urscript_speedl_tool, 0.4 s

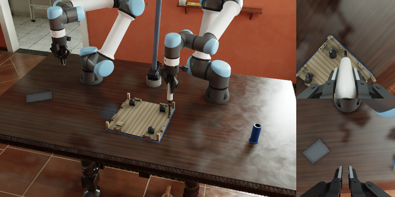R -479 800 1563, -1 100 0, 94 0 -34, 11. L 122 869 1383, 0 100 0, 43 0 -90, 30. Camera 1075, 0 56 83, 100 -1 0

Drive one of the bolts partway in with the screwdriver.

speedl(in_tool([0.000, 0.000, 0.000, 0.00, 0.00, 0.00]), a=5) # right
rq_move(222) # right
speedl(in_tool([-0.005, -0.003, 0.002, 0.00, 0.00, 0.00]), a=5) # left
rq_move(255) # left
